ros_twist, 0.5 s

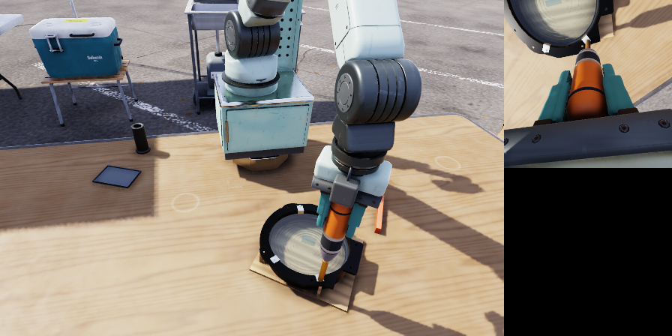R 514 18 223, 0 0 -100, 60 80 0, 37. Camera 814 -186 591, -77 16 -62, 18 98 2

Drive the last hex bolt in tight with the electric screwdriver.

twist: {linear: {x: -0.028, y: -0.048, z: 0.082}, angular: {x: 0.00, y: 0.00, z: 0.00}}
gripper: {position: 0.026}
